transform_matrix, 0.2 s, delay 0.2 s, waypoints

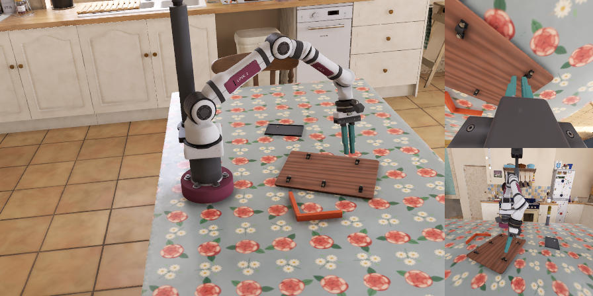R 489 88 56, 5 -28 -96, 99 17 0, 10. Camera 45 -1306 819, 1 89 -46, 100 -4 -7
matrix: -0.163 0.985 0.052 0.489 0.946 0.171 -0.277 0.088 -0.282 0.004 -0.959 0.056; gripper: 0.010

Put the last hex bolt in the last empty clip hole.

matrix: -0.340 0.936 0.089 0.479 0.911 0.351 -0.218 0.144 -0.235 0.007 -0.972 0.058
